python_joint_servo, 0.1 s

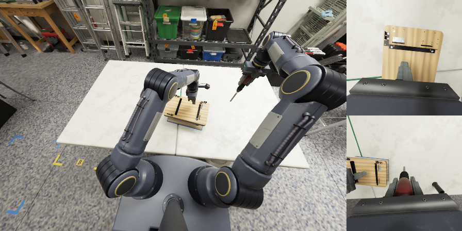R joints 3 38 -10 55 -11 82 -9, 582 -348 331, 2 5 -100, -1 -100 -5, 34. L joints -35 69 -20 60 15 58 98, 560 -91 153, -4 -20 -98, -98 18 0, 0. Torso joints 560. Base. Camera 43 5 798, 52 5 -85, 10 -100 0
right.servo_j([0.060, 0.671, -0.175, 0.967, -0.192, 1.438, -0.166])
right.gripper.move(0.034)
left.servo_j([-0.608, 1.211, -0.351, 1.048, 0.254, 1.019, 1.715])
left.gripper.move(0.000)
torso.move(0.560)
base.move(0.000, 0.000, 0.000)

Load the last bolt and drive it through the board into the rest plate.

right.servo_j([0.189, 0.653, -0.118, 1.055, -0.054, 1.348, -0.227])
right.gripper.move(0.000)
